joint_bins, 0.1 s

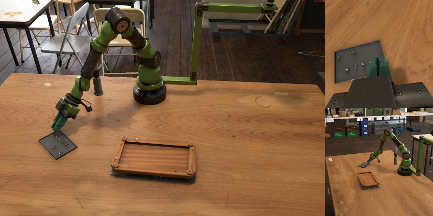R joints 24 35 -31 126 138 32 -148, 314 -369 37, 49 -50 -71, -72 -69 0, 9. Camera 1166 121 830, -79 -4 -61, -6 100 1

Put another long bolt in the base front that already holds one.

126 130 127 128 131 129 127 26
